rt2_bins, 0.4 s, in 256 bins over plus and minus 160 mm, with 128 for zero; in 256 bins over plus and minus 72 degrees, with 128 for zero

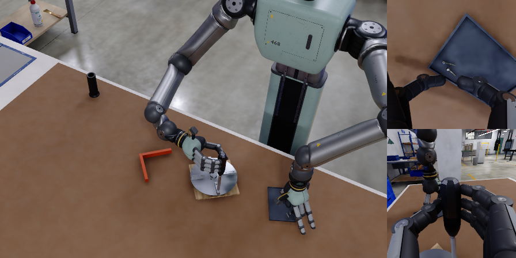R 527 -64 203, 11 99 -3, 99 -11 4, 23, tips 0 -21 145, 23 20 147, 0 19 146, -23 19 147. L 467 209 23, 1 2 -100, -54 -84 -3, 14, tips 0 17 129, 23 -100 131, 0 -16 130, -23 -98 133. Base. Camera 1499 333 1477, -61 -32 -73, -48 88 2

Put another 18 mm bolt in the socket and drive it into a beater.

0 128 129 126 128 128 128 240 128 128 128 128 127 127 128 128 128 128 128 128 128 128 128 128 128 128 225 128 128 128 128 128 128 128 128 128 128 128 128 128 128 128
